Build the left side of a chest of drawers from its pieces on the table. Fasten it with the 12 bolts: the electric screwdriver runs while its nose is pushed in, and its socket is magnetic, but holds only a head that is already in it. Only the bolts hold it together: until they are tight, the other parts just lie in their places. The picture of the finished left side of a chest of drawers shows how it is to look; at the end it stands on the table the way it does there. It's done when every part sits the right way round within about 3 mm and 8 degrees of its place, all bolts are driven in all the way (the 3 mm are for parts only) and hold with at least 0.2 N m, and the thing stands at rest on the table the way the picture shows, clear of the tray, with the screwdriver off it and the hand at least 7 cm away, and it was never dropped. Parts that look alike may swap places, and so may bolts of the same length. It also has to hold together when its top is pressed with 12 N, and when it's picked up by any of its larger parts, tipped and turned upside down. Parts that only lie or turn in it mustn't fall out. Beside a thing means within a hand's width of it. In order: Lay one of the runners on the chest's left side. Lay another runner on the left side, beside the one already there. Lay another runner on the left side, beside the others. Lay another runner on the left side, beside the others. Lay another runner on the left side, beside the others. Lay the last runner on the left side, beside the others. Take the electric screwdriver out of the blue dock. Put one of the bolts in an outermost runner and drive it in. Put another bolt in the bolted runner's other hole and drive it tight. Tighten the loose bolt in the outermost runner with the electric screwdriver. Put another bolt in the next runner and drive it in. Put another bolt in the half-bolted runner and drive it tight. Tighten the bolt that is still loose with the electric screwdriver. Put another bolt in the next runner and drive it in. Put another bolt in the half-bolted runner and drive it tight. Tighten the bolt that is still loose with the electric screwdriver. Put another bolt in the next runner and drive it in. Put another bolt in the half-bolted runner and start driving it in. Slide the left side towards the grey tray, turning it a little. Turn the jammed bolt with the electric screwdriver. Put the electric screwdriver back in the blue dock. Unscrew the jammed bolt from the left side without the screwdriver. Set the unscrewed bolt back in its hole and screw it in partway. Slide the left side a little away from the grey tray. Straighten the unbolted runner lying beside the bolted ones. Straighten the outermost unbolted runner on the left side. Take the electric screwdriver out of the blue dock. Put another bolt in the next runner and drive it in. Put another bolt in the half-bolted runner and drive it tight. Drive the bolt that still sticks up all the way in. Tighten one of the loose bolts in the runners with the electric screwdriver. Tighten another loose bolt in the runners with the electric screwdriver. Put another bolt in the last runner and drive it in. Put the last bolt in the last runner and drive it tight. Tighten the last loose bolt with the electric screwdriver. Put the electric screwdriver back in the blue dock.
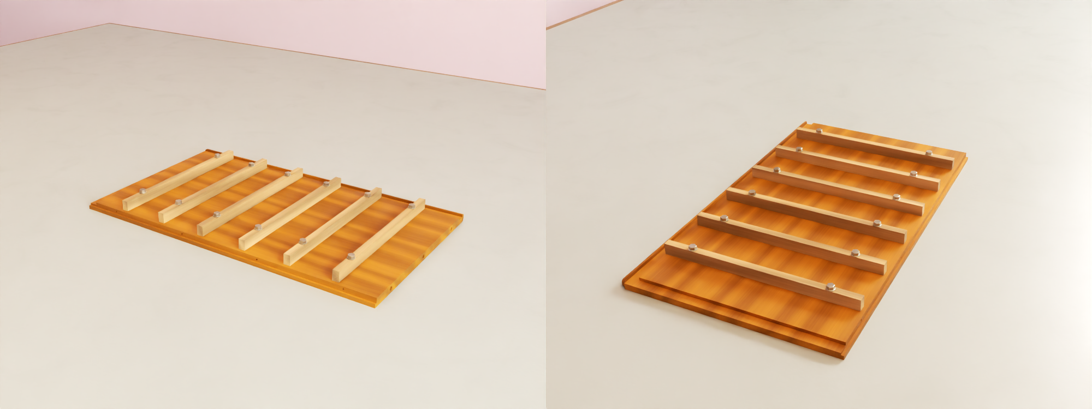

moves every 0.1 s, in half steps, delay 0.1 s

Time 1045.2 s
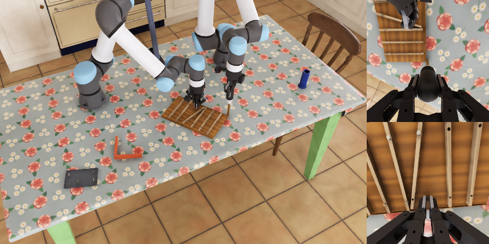C547 R512839596501600501420500561005 L553805583496600503552500585035

hold
R500500500500496500500
R500500500500494500500
R500500500500494500500
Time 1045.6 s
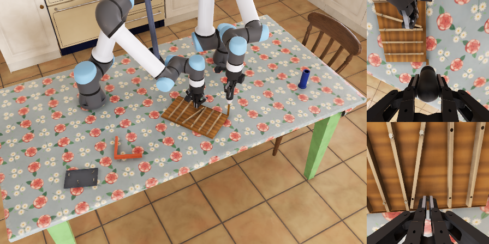C547 R512839596501600501418500558005 L553805583496600503552500585035

R500500500500496500500
R500500500498496499500
R500500500498494499500
R500500500500494500500
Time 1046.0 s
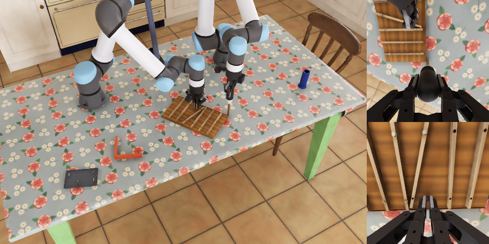C547 R512839596501600500416501555005 L553805583496600503552500585035

R500500500499496502500
R500500500500496500500
R500500500500494500500
hold
